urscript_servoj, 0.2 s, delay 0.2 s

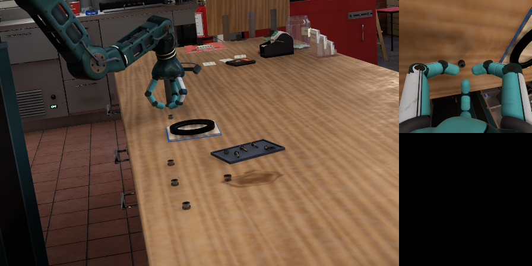R joints -66 23 85 11 -89 152, 255 391 791, 3 -29 -96, 9 -95 29, 28, tips 0 -22 136, 19 11 137, -19 11 137. Torso joints 647. Base. Camera 995 -1219 1194, -36 89 -27, 93 35 -11
servoj([-1.1481, 0.4073, 1.4914, 0.1959, -1.5455, 2.6496])
rq_move(207)
set_thumb([0.000, -0.022, 0.136])
set_index([0.019, 0.011, 0.137])
set_middle([-0.019, 0.011, 0.137])
set_torso([0.647])
set_base([0.000, 0.000, 0.0000])

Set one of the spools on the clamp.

servoj([-1.1454, 0.4053, 1.4757, 0.2048, -1.5255, 2.6447])
set_thumb([0.000, -0.022, 0.137])
set_index([0.019, 0.010, 0.137])
set_middle([-0.019, 0.010, 0.137])
set_base([0.000, 0.000, 0.0001])
